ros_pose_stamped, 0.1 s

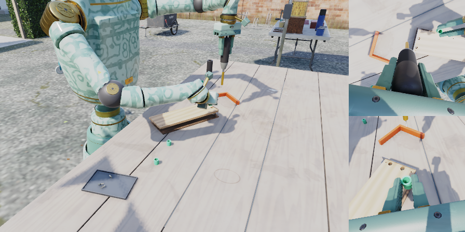R 517 74 104, 2 83 -56, 100 3 8, 17. L 531 201 296, 0 0 -100, -58 -82 0, 36. Base. Camera 813 -886 577, -38 79 -48, 90 44 0
right_pose: {position: {x: 0.5174, y: 0.0735, z: 0.1043}, orientation: {x: -0.599, y: -0.647, z: -0.353, w: 0.312}}
right_gripper: {position: 0.0174}
left_pose: {position: {x: 0.5310, y: 0.2006, z: 0.2955}, orientation: {x: 0.953, y: -0.303, z: -0.001, w: 0.001}}
left_gripper: {position: 0.0358}
base: {forward: 0.0000, left: 0.0000, turn_left: 0.000}

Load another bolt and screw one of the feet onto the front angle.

right_pose: {position: {x: 0.5258, y: 0.0877, z: 0.0875}, orientation: {x: -0.619, y: -0.603, z: -0.363, w: 0.348}}
right_gripper: {position: 0.0148}
left_pose: {position: {x: 0.5307, y: 0.2004, z: 0.2939}, orientation: {x: 0.953, y: -0.303, z: -0.001, w: 0.001}}
left_gripper: {position: 0.0258}
base: {forward: 0.0000, left: -0.0002, turn_left: 0.000}
